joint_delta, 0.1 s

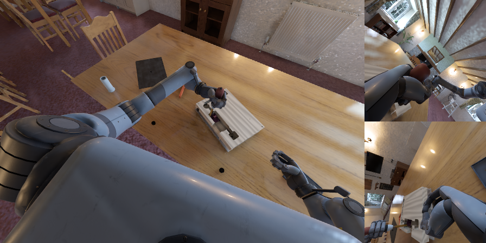R joints -49 53 11 124 132 -29 27, 359 -287 121, 36 93 1, 77 -29 -57, 0, tips 18 39 107, 24 50 109, 6 43 72, -13 41 64. L joints 32 24 -28 77 128 -89 5, 438 -22 214, -91 -42 3, -42 91 -3, 0, tips 38 -59 105, 24 -37 71, 6 -36 70, -12 -32 65. Torso joints 672. Base. Head 21 62. Camera 109 23 648, 44 17 -88, 36 -93 0

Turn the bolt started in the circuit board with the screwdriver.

R501501499500500501501500t500500500i500500500m500500499r500500500 L501498500494501497497500t498495497i500493485m501490488r500489487
